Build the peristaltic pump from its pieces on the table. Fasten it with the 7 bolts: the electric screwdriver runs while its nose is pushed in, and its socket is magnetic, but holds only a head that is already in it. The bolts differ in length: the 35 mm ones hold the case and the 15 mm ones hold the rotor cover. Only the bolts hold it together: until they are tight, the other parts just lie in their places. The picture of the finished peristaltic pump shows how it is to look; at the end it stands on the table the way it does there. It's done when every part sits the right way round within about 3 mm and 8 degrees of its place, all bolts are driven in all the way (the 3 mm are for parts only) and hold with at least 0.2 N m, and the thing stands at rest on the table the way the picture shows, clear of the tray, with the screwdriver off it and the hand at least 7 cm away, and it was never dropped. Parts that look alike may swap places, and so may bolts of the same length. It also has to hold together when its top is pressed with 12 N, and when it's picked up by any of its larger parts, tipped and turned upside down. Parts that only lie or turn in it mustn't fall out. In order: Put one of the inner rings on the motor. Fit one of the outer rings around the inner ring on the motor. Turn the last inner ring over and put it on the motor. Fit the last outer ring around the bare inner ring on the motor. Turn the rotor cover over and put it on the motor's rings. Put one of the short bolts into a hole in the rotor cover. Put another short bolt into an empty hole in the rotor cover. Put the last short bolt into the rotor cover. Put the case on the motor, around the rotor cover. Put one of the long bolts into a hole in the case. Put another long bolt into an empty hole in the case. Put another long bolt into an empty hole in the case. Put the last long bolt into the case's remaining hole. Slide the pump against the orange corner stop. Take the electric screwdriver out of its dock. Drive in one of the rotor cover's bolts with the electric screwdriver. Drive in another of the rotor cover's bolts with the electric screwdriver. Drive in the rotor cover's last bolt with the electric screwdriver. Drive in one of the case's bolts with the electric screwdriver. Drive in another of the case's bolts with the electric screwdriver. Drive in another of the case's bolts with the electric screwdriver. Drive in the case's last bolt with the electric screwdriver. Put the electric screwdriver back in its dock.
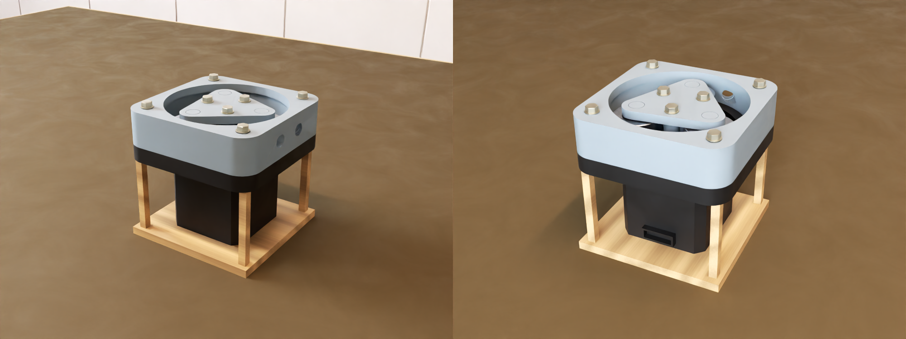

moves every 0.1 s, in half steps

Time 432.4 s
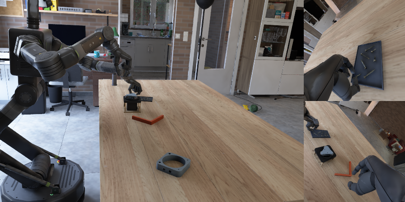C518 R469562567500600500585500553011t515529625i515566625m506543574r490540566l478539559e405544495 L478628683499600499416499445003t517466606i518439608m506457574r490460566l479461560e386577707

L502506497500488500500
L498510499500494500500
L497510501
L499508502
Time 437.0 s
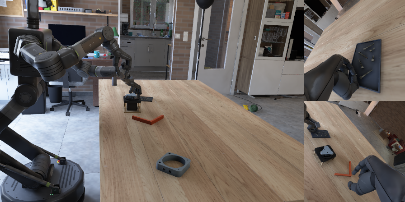C518 R468562566500600500585500553011t515529625i515566625m506543574r490540566l478539559e405544495 L478632682500600499419499442000t518460605i519446607m507455563r490457556l478459551e384587697

hold
L498502503500498500500t500497499
hold
hold
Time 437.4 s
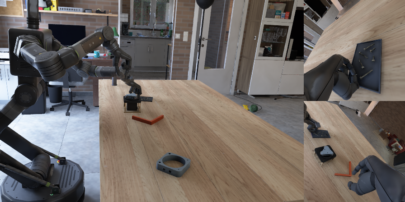C518 R468562567500600500585500553011t515529625i515566625m506543574r490540566l478539559e405544495 L478632682500600499419499442000t518460605i519446607m507455563r490457556l478459551e384587697

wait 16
Lt501497500
hold
hold
R499498504498498499500 L497500501t500498500i500503498
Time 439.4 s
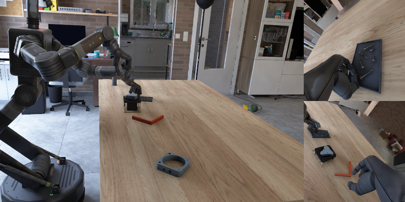C518 R468562567500600500585500553011t515529625i515566625m506543574r490540566l478539559e405544495 L478632682500600499419499441000t518460605i519446607m507455563r490457556l478459551e384587697

R503500507499494497500 L497498501t500499500m500500501
R508500510499488494500 L497490501i500502499r500500501l500500501
R513500514498482492500 L497480501501502498500m500500502
R517498517495474489500 L499466494504506498500t500499500m500501502r500501502l500501502
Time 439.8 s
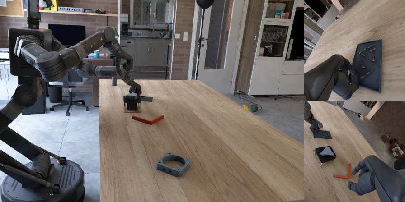C518 R470562568502600500581498558011t515529625i515566625m506543574r490540566l478539559e406545496 L478631682499600499419499441000t518460605i519446607m507455564r490457557l478459552e384587697

R522500520496470488500 L499460487508508496500m500501502
R525500524496466485500 L496454481512514494500m500500502r500501502
R526502525496464485500 L494454477516518491500m500500502l501500501
R526500525496464485500 L496454471518522491500
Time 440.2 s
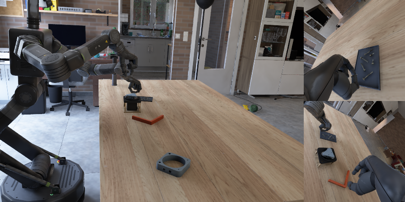C518 R477563573513599498563493577011t515529625i515566625m506543574r490540566l478539560e409547499 L478622679504600507414507450000t518460606i519446607m507456566r490459559l478460554e384586699

R526500525496464485500 L498458464522526489500
R528500527495464482500 L498460460524530487500m500500501
R526502525494464484500 L497462462524530487500t500499500l500500501
R527502524496464485500 L496464463524528487500e502490511
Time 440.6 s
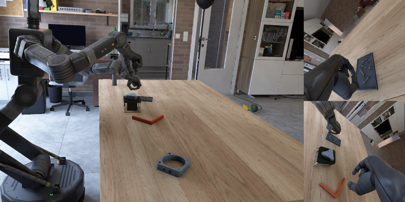C518 R483564578524597499541491591011t515529625i515566625m506543574r490540566l478539560e413548504 L478614672516596521407522470000t518460606i519446607m507456567r490459560l479459554e384585700

R528502527496464485500 L497468462524528487500r500500501
R529504525496464485500 L497470462524530487500
R527504524494464484500 L497470462526530487500
R527502521494464484500 L496472463526530487500
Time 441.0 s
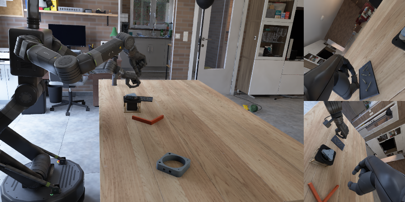C518 R489565582533595503518491598011t515529625i515566625m506543574r490540566l478539560e418550511 L479608665529590531406533492000t518460606i519446607m507456568r490459561l478459555e384583702

R526502523496464485500 L496476463524528487500
R527502524496464485500 L496478463524528487500
R527502524496464485500 L495478462524530487500
R527502524495464482500 L495478465524530487500
